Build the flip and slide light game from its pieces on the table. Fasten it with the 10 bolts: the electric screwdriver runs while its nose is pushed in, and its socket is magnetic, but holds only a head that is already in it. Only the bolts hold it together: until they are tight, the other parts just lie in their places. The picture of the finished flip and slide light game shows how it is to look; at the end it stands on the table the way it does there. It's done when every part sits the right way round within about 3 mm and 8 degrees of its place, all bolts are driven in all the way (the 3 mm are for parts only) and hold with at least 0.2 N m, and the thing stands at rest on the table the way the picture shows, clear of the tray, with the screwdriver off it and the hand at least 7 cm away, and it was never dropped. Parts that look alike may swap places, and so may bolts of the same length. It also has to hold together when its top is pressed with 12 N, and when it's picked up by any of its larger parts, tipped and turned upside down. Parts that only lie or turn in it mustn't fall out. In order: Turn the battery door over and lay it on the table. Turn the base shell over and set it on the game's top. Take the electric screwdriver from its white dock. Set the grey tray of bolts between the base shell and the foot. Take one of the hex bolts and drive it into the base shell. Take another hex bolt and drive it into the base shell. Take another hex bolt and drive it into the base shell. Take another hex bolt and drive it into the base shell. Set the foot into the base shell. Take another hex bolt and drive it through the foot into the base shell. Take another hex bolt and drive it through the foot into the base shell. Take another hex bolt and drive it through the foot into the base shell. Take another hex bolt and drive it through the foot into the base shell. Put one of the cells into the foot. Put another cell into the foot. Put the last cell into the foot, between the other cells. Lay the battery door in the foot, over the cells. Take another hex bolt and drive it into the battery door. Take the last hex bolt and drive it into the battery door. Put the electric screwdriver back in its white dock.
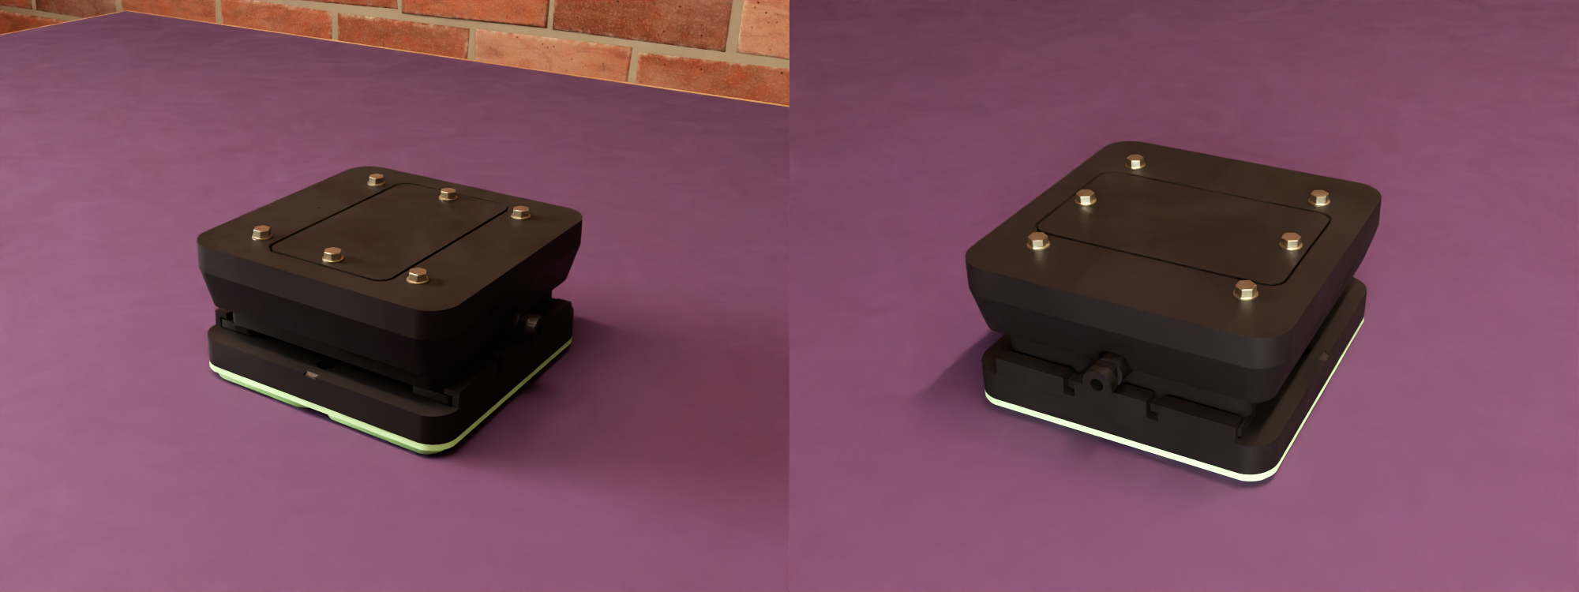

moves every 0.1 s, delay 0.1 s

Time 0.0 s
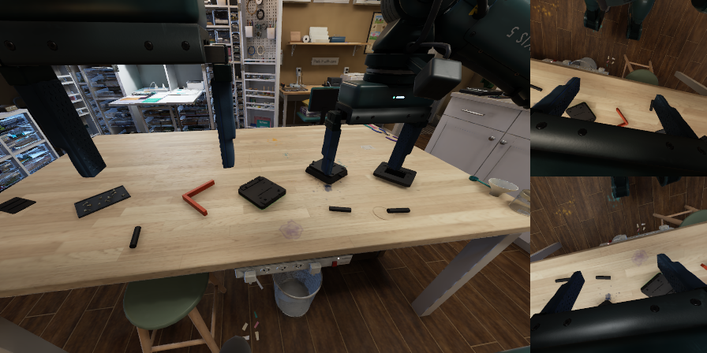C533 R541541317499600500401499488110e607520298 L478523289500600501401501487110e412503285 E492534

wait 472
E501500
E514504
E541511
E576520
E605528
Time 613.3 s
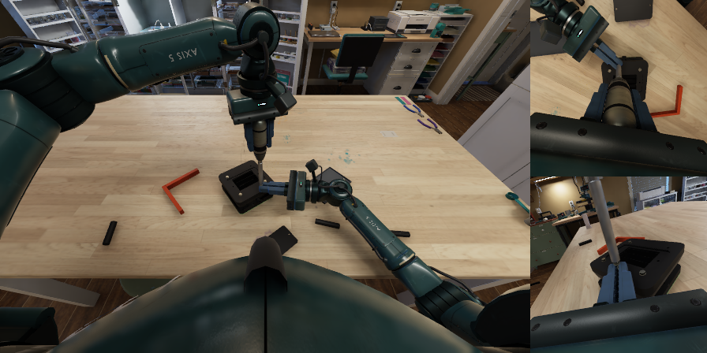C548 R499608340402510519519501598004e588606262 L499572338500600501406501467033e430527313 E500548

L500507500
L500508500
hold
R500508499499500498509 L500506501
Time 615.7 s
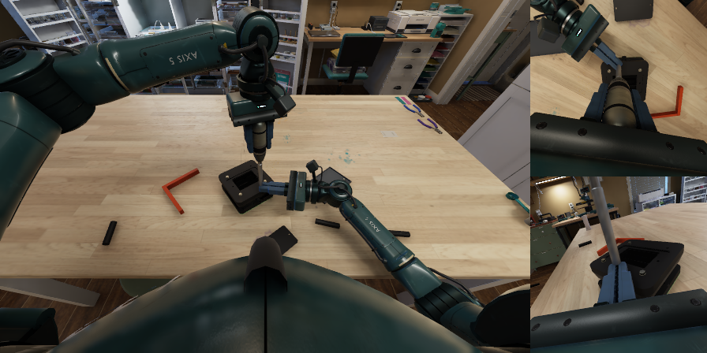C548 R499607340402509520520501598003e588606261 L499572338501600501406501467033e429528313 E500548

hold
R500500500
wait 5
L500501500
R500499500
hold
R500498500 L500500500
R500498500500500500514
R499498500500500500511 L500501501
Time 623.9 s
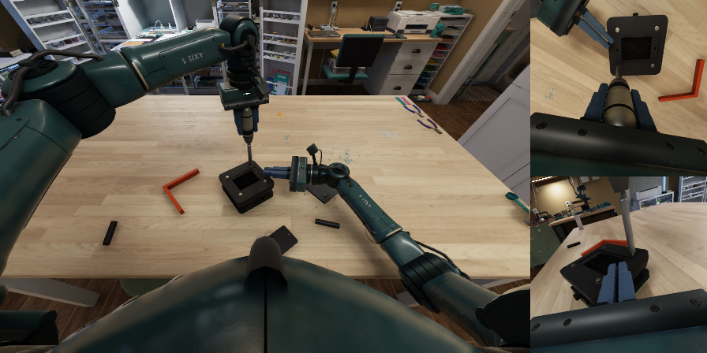C548 R502608356402511519519501598003e583602274 L490577363501600501406501467033e434531314 E500548

hold
L500507501
hold
hold
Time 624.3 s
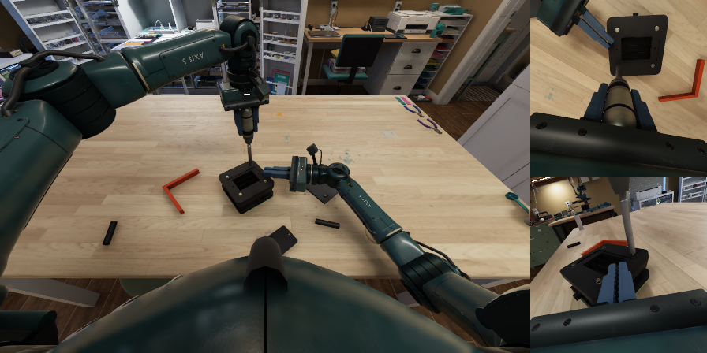C548 R502608356402511519519501598003e583602274 L490578363501600501406501467033e434531314 E500548

hold
hold
hold
L500507501
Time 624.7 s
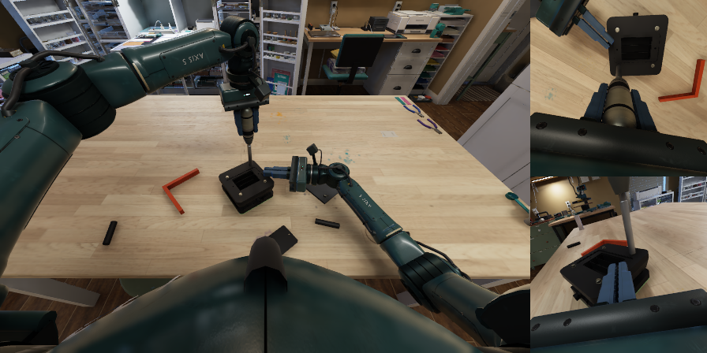C548 R502608356402511519519501598003e583602274 L490578363501600501406501467033e434531314 E500548

hold
L500507501
L500507501
L500508501
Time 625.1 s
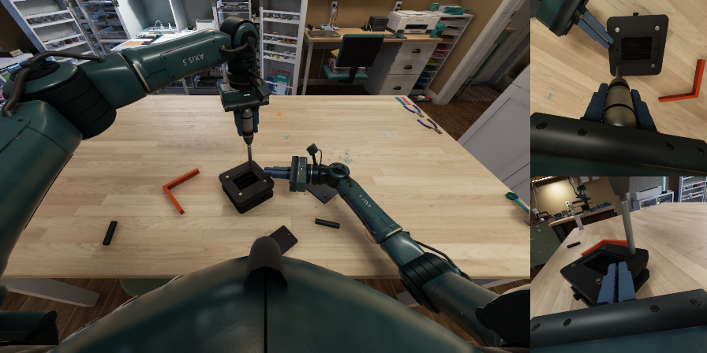C548 R502608356402511519519501598003e583602274 L490578363501600501406501467033e434531314 E500548

hold
hold
hold
L500508501
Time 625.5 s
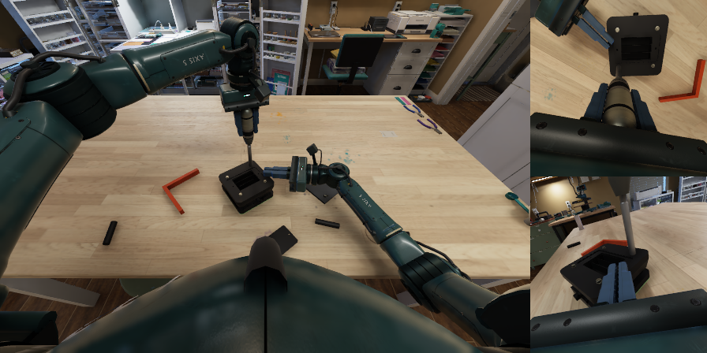C548 R502608356402511519519501598003e583602274 L490578363501600501406501467033e435532314 E500548

hold
hold
L500508501
hold
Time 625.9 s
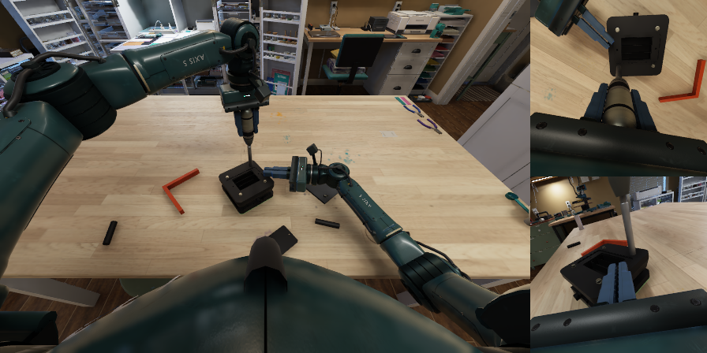C548 R502608356402511519519501598003e583602275 L490579363501600501406501466033e435532314 E500548

L500508501500501500500
hold
hold
hold
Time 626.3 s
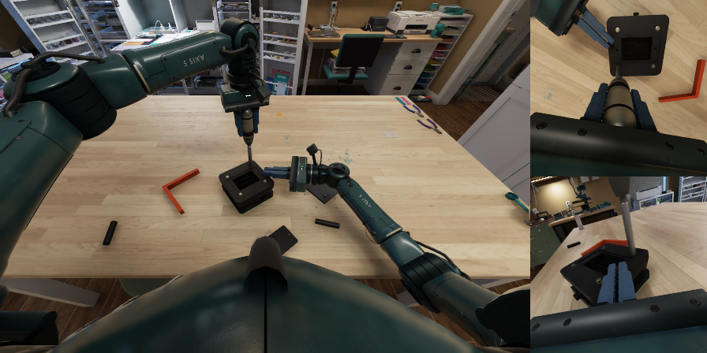C548 R502608356402511519519501598003e583602275 L490579363500600501406501467033e435532314 E500548

hold
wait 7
L499507501
L499505501
L500501501
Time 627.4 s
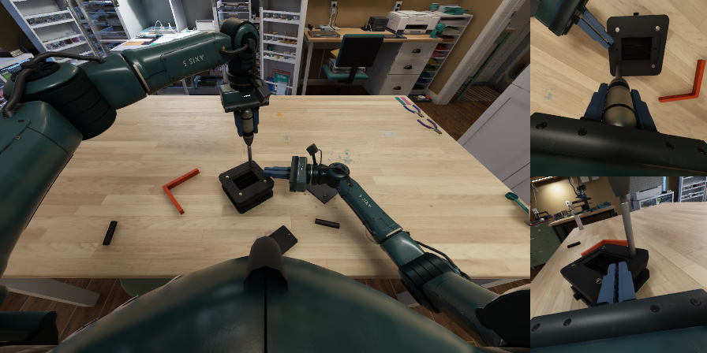C548 R502608356402511519519501598003e583602274 L490579363501600501406501467033e434532314 E500548

L500495501
L501488501
L501479501
L500470500
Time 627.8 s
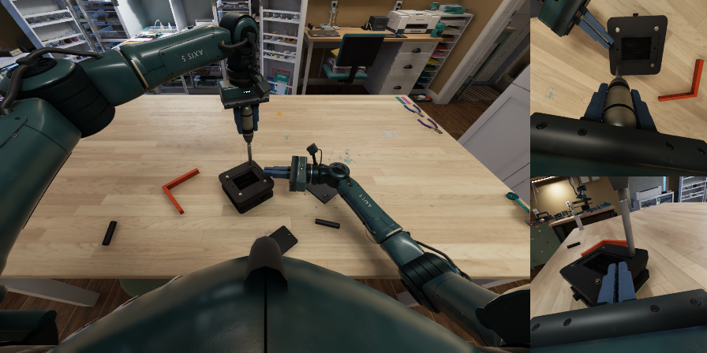C548 R502608355402511519519501598003e583602274 L490575362501600501406501466033e435531314 E500548

L497468498
L490469495
L482475490
L473484484
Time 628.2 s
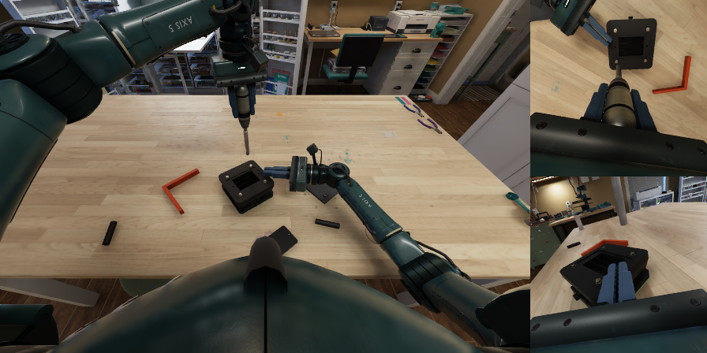C548 R502608356402511519519501598003e583602274 L488563361500600501406501467033e434524313 E500548

L465492479e458492488
L461498477
L462500476
L463500476
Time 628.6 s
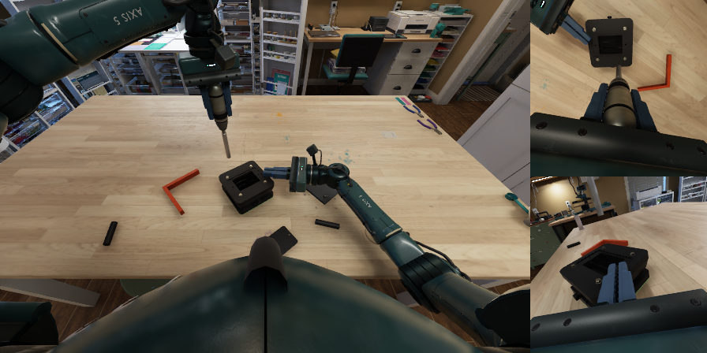C548 R502608356402511519519501598003e583602274 L474560352501600502406501467033e418522309 E500548

R501506499 L461499476e461500478
L459498477
L459497478
L460497477
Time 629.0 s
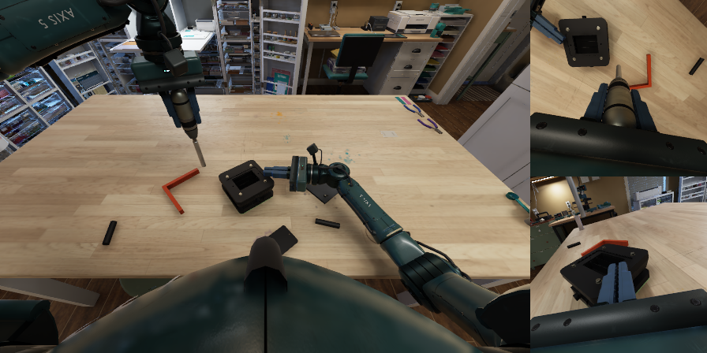C548 R502607355402511519519501598003e584602274 L457559342501600501406501467033e402522300 E500548

L461499475
L460500474
L459501474
L460501476
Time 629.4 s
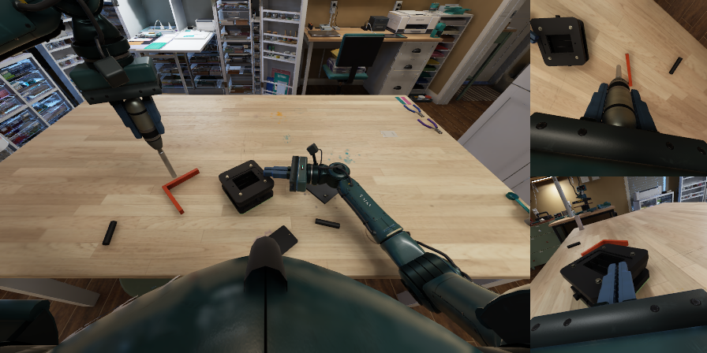C548 R502607355402511519519501598003e584602274 L440559332501600501406501467033e388525288 E500548

L464501479
L470502483
L476504489
L483504493
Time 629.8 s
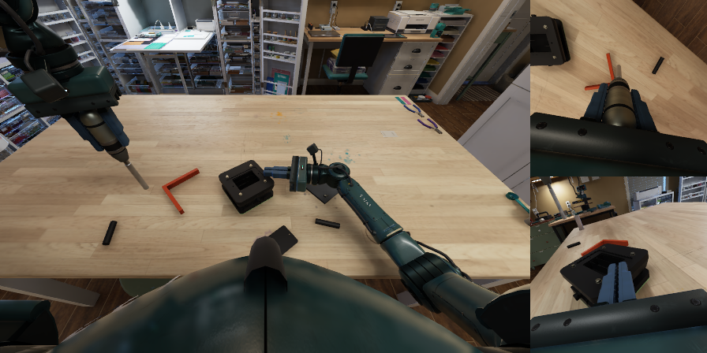C548 R502607355402511519519501598003e584602274 L426559324501600501406501467033e378528274 E500548

L491505497
L497504500
hold
hold
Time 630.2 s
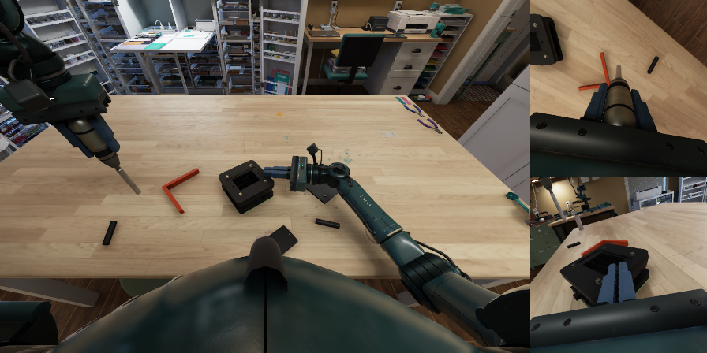C548 R502607355402511519519501598003e584602274 L423561322500600501406501467033e375530270 E500548

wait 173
R500505499
R500503499
R501499498
R503492498
R507483498
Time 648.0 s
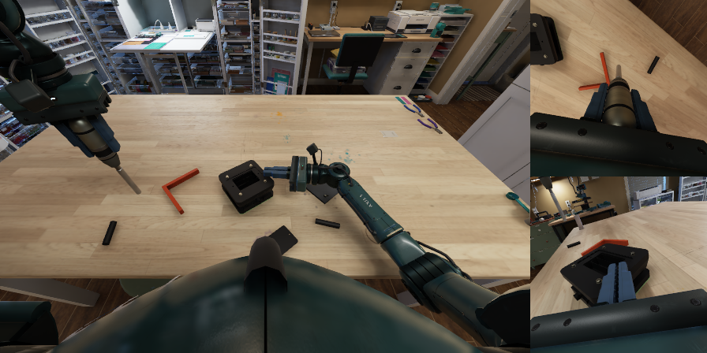C548 R502607355403512519519501598003e584602274 L423561322501600501406501467033e375530270 E500548

R514476497500500499500 L500499499
R522475494498500498540
R532478489495501496540
R540485485491502494540
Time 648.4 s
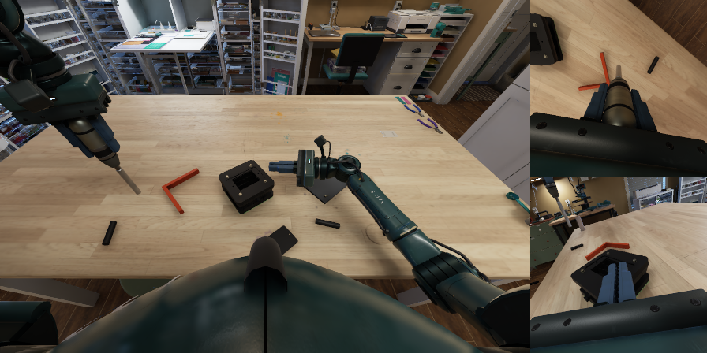C548 R507599353403514519519502598003e591599273 L423561322501600501406501467033e375530270 E500548

R546495481486503490540
R548503479482504487540
R550506478479505486540e540472482
R552508479479507485540
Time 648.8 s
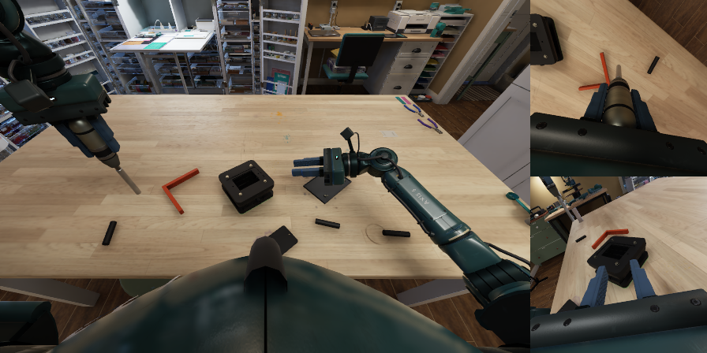C548 R525596346407530519525517595039e608591267 L423561322501600501406501467033e375530270 E500548

R552511481480508485532
R553513482480509485500
R554513481480510484500
R555511479481511484500
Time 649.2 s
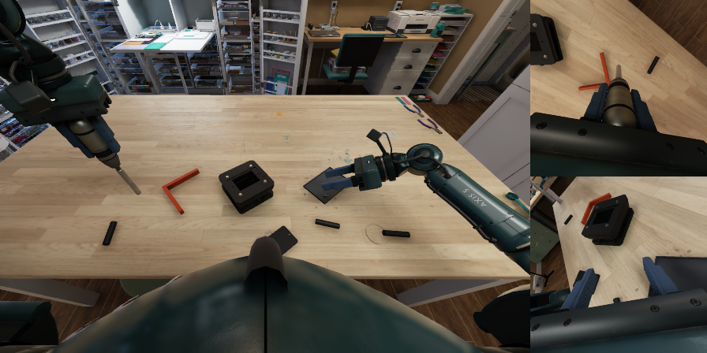C548 R547601338418554517542537583075e623578259 L423562322501600501406501467033e375530270 E500548

R553509479482512484500
R554508479483514484500
R555509477484515483500
R555509475486515483500
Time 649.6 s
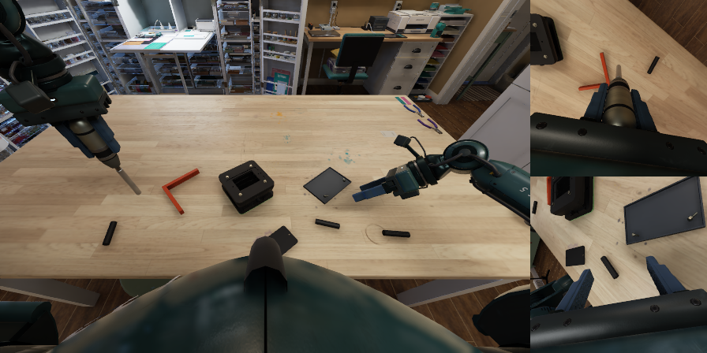C548 R570605329436575513565544562080e632562250 L423562322501600501406501467033e375530270 E500548

R555507477486515483500
R554506480487516483500
R554507480489517483500
R553508479490518483500
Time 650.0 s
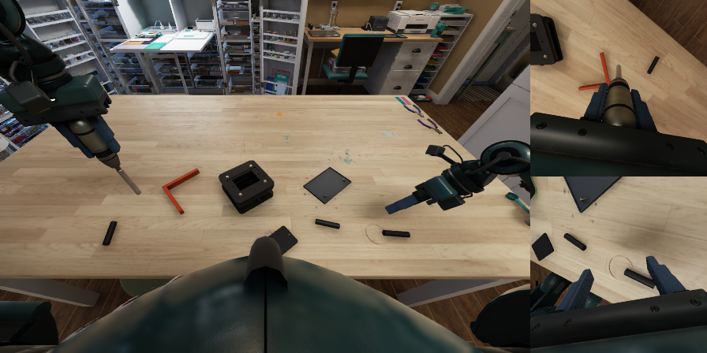C548 R594609319459591508586536536080e637545243 L423562322501600501406501467033e375530270 E500548

R555507478491518482500
R553507479492518482500
R550509479494517483500
R542511481495515486500
